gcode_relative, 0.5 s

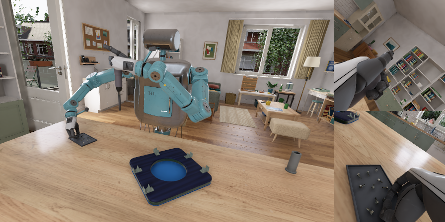R 417 -405 -1, -7 25 -96, 92 38 3, 0, tips 18 36 106, 20 48 107, 7 45 64. L 469 -102 480, -50 -86 9, -87 50 -3, 0, tips 66 -95 79, 22 -34 71, 5 -30 66. Base. Camera 1108 356 497, -91 -27 -30, -31 95 7

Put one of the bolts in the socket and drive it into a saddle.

T1 G91 G1 X0.0 Y0.5 Z17.6 A0.0 B0.0 C0.0 S0.2
T1 M100 (middle) 0.0 -0.3 1.3
